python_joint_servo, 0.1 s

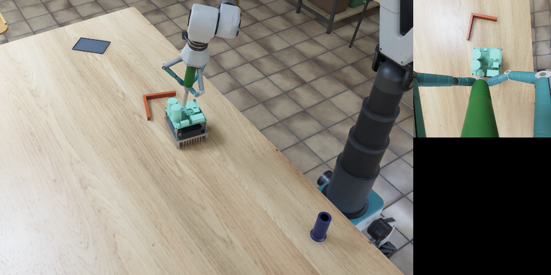R joints 71 58 -82 111 67 -93 -90, 553 -352 233, 5 -21 -98, -80 58 -17, 21, tips 0 -18 165, 14 7 165, -15 8 166. Torso joints 487. Base. Camera 1097 591 1141, -38 -58 -72, -84 54 1
arm.servo_j([1.232, 1.004, -1.431, 1.929, 1.174, -1.629, -1.575])
arm.gripper.move(0.021)
arm.move_thumb(0.000, -0.018, 0.165)
arm.move_index(0.014, 0.007, 0.165)
arm.move_middle(-0.015, 0.008, 0.166)
torso.move(0.487)
base.move(0.000, 0.000, 0.000)

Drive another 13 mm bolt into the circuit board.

arm.servo_j([1.265, 0.933, -1.372, 1.681, 1.346, -1.590, -1.688])
arm.gripper.move(0.007)
arm.move_thumb(0.000, -0.002, 0.155)
arm.move_index(-0.007, -0.006, 0.149)
arm.move_middle(0.004, -0.002, 0.155)
torso.move(0.489)
